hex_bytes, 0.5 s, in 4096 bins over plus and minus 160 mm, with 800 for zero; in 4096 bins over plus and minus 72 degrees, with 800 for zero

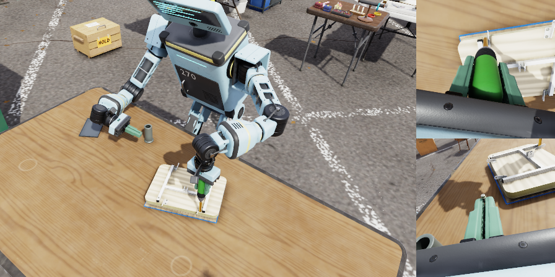R -250 962 1122, 91 24 -32, -33 -2 -94, 2. L 42 912 775, 0 100 0, -82 0 57, 33. Base. Camera 1094, 5 65 76, 100 -7 0

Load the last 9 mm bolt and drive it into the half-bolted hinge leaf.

80C8088537FD807829F47800800800800800800CB0800800800
